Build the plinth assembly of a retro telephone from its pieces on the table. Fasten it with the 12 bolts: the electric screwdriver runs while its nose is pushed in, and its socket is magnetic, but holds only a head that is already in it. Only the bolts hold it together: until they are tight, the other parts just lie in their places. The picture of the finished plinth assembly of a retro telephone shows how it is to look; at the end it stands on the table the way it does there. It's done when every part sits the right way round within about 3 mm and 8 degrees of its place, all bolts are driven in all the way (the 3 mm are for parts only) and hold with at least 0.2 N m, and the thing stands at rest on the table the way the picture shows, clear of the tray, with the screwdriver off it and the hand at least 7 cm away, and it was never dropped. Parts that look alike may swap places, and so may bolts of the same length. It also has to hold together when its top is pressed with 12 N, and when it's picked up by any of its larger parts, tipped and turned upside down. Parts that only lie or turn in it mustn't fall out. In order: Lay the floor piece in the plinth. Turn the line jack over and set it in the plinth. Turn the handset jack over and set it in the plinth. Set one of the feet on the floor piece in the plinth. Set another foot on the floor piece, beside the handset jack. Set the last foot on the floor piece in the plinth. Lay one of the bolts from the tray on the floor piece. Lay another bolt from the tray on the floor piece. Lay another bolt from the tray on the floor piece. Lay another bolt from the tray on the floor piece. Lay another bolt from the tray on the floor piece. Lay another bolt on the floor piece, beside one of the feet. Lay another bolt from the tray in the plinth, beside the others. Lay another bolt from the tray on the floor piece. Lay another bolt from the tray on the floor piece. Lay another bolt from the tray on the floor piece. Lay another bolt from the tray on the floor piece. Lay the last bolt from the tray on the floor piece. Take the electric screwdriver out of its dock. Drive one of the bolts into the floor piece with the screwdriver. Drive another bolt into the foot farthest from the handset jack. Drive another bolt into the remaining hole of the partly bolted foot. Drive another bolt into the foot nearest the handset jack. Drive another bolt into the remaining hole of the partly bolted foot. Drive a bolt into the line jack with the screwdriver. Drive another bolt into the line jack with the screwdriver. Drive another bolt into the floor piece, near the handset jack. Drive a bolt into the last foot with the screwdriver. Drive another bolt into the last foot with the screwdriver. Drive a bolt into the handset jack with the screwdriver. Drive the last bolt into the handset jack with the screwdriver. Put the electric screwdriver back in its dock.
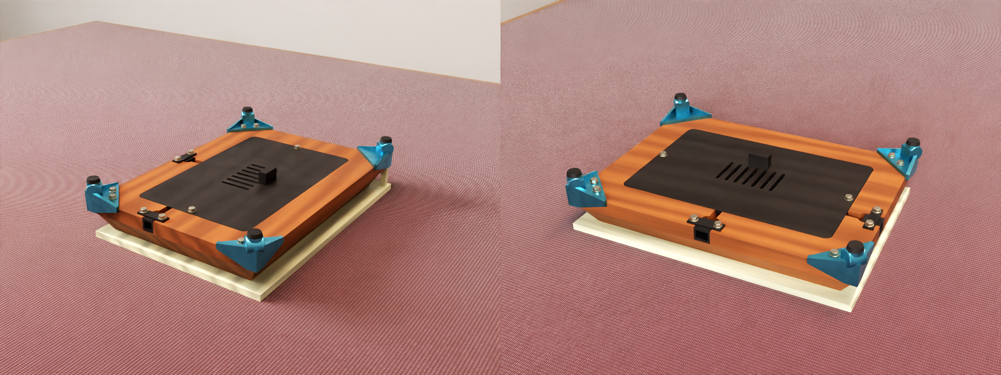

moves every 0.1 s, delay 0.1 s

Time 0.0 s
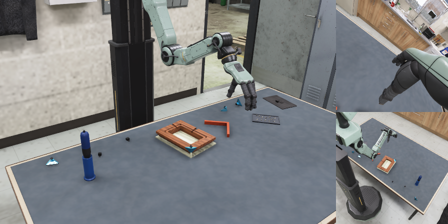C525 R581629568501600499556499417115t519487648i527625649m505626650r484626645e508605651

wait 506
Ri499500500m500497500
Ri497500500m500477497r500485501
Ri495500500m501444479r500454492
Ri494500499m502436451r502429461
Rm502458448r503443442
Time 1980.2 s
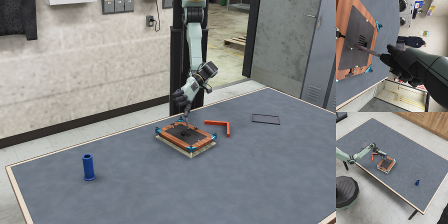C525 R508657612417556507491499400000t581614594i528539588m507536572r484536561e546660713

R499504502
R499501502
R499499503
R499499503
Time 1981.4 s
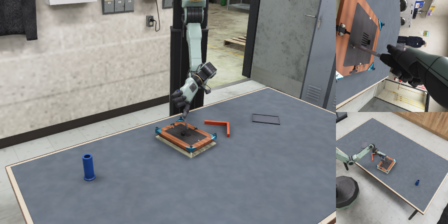C525 R506659615417556507492499400000t581614594i528539588m507536572r484536561e546662716

R500499503
R500498502
R499496500
R498495501499500498500
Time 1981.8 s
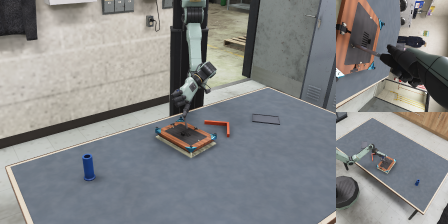C525 R506659616417556507492500400000t581614594i528539588m507536572r484536561e546663717

R496494503499500496500
R491499506497500492500
R485507508495500487500
R481512510494500484500
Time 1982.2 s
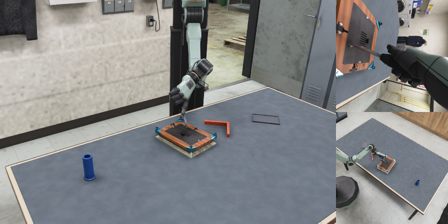C525 R503659617422563504492497400000t581614594i528539588m507536572r484536561e544663717

R480513510493500483500
R482514510493500483500
R483516510493500483500
R484517509493500483500
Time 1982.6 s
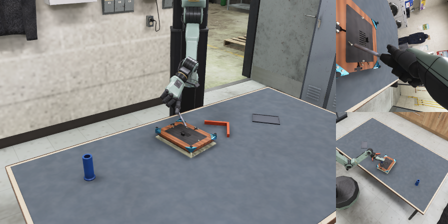C525 R496666621440580497490489401000t581614594i528540588m507536572r484536561e537667723

R486518509493500482500
R488517508493500483500
R489517507494500484500
R492514505495500487500
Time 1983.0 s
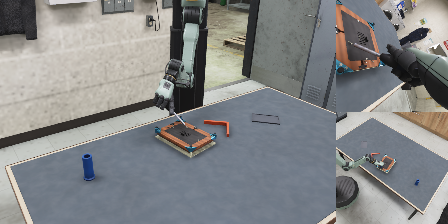C525 R491674624462592488487482403000t581614594i528540588m507536572r484536561e531670731

R495511503497501491500
R498505501498501495500
R500501501
hold
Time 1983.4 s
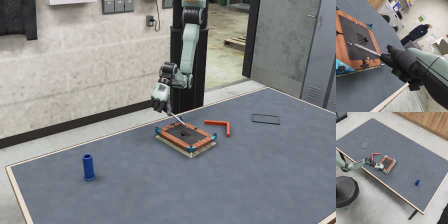C525 R489678625473595484484479404000t581614594i528540588m507536572r484536560e528671734

hold
hold
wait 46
R502496500501500502500
R504492500503501505500
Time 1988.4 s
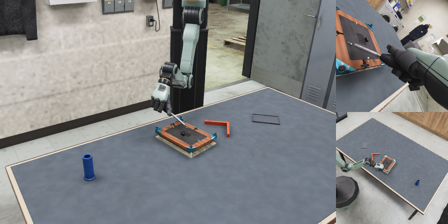C525 R490678625472595485484480403000t581614594i528540588m507536572r484536560e528671735

R507487499505503509500
R510482498507505512500
R514479497508506514500
R516479496509506515500
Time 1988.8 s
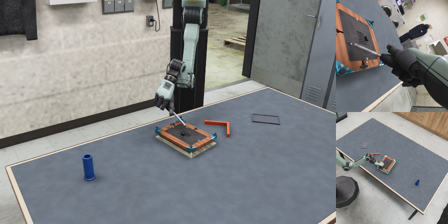C525 R492672625457590494481485403000t581614594i528540588m507536572r484536560e531669730

R517480495509506515500
R518481494509506515500
R519482494509506516500
R520483493509505516500
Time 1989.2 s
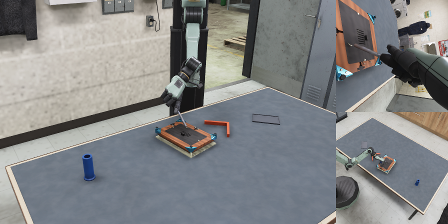C525 R499664623438578510475493403000t581614594i528540588m507536572r484536560e538665721

R520485492509505514500
R519487492508505513500
R515491494506504511500
R510497496503503507500
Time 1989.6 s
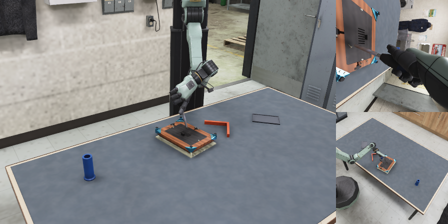C525 R506658621424560525468499405000t581614594i528540588m507536572r484536560e547660712

R505502498
R501505500500500500500
R500505501
R500502503
